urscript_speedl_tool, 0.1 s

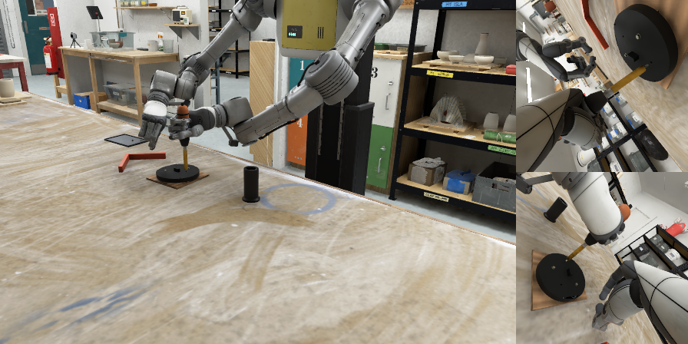R -320 380 1215, -23 94 -27, 13 -24 -96, 0, tips 18 39 122, 19 63 124, 7 47 80, -11 43 71. L -222 305 1082, -31 6 -95, 95 -4 -31, 0, tips 22 -64 115, 22 -41 73, 6 -40 72, -10 -37 66. Base. Camera 457, 0 35 94, 100 -1 0

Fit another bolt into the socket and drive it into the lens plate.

speedl(in_tool([-0.029, -0.052, 0.001, 0.31, 0.14, 0.61]), a=5) # right
rq_move(255) # right
set_thumb([0.000, 0.000, 0.000]) # right
set_index([0.000, 0.000, 0.000]) # right
set_middle([0.000, 0.000, 0.000]) # right
set_ring([0.000, 0.000, 0.000]) # right
speedl(in_tool([0.000, 0.000, 0.000, 0.00, 0.00, 0.00]), a=5) # left
rq_move(255) # left
set_thumb([0.000, 0.000, 0.000]) # left
set_index([0.000, 0.000, 0.000]) # left
set_middle([0.000, 0.000, 0.000]) # left
set_ring([0.000, 0.000, 0.000]) # left
set_base([0.000, 0.000, 0.00])
